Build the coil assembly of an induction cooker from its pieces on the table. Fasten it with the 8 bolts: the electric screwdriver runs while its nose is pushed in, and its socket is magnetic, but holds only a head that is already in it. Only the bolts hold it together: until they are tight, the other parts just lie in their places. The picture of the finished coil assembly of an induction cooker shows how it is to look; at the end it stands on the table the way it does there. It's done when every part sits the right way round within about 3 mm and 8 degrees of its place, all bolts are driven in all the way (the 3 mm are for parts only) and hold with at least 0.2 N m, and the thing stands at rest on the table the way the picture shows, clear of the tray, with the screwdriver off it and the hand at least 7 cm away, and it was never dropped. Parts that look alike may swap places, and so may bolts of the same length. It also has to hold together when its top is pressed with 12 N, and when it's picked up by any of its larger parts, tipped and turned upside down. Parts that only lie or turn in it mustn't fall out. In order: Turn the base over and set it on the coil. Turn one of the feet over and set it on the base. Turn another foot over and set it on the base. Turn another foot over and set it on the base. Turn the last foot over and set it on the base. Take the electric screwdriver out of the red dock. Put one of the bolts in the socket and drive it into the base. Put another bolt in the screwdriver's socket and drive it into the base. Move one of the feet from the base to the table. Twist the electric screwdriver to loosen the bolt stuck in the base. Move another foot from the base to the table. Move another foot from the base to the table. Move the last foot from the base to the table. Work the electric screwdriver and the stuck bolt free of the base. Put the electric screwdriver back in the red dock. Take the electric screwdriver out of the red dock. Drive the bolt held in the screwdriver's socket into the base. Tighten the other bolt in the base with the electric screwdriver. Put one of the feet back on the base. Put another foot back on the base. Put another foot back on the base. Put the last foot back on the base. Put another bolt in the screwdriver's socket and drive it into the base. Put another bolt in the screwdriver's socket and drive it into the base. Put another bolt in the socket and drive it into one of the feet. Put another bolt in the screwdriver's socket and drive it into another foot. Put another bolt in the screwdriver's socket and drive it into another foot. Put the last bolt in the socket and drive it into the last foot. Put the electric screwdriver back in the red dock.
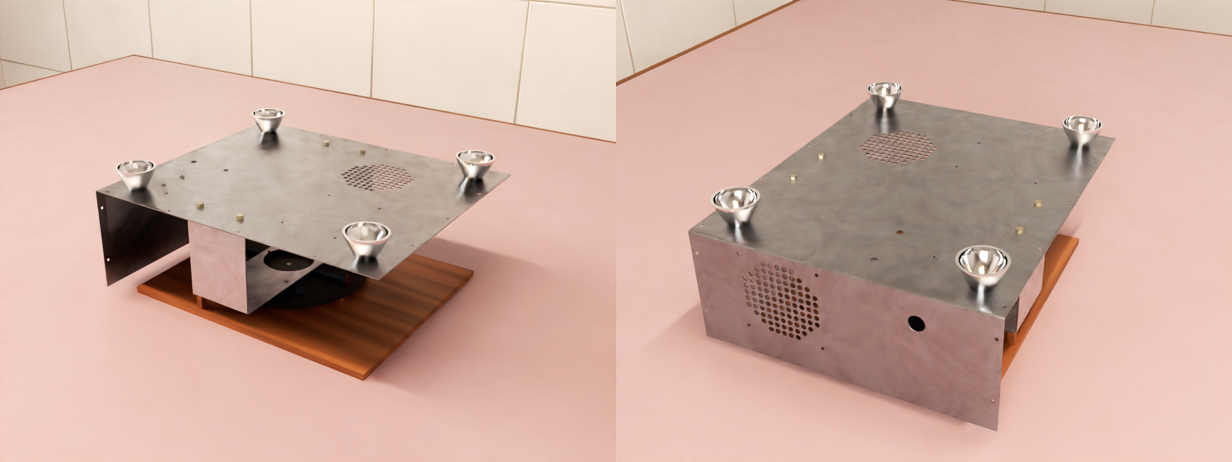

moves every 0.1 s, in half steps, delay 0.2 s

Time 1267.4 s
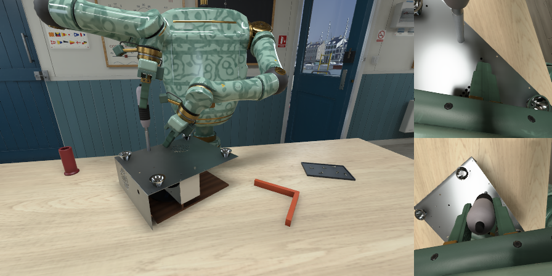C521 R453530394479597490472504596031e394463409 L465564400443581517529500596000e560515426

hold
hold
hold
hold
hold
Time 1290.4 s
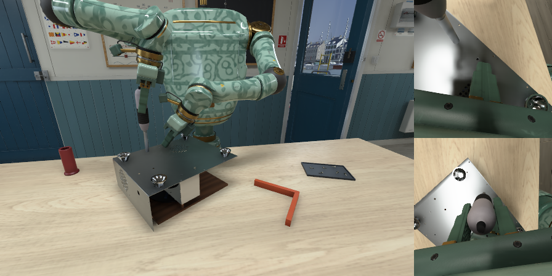C521 R454531389472596505474488596033e401463404 L464564401442580516529502596000e559515426

hold
hold
hold
R506516478506498499500
R504514479504498500500
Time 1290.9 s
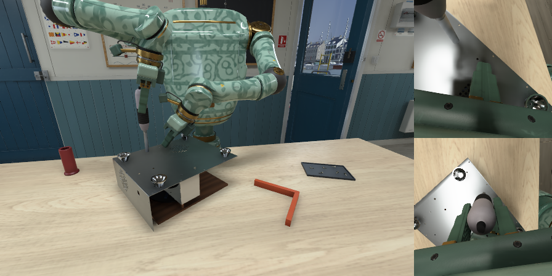C521 R454531389472596505474488596033e401463404 L464564401442580516529502596000e559515426

R502514480503498498500
R501512483
R502512485502498499500
R502512485
hold
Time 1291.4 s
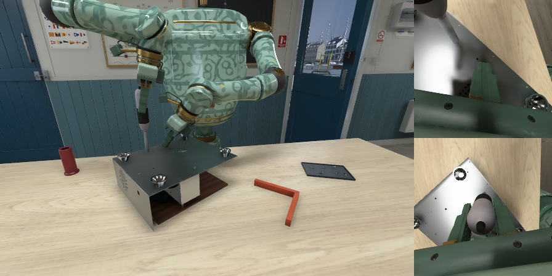C521 R453531389473596502473490596032e400463405 L464564401442580516529501596000e559515426

hold
hold
hold
hold
hold
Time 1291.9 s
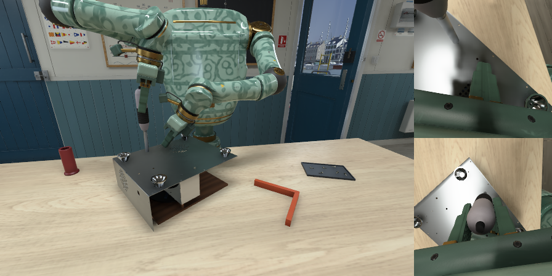C521 R453531389473596502473491596031e400463405 L464564401442580516529501596000e559515426

hold
hold
hold
hold
hold
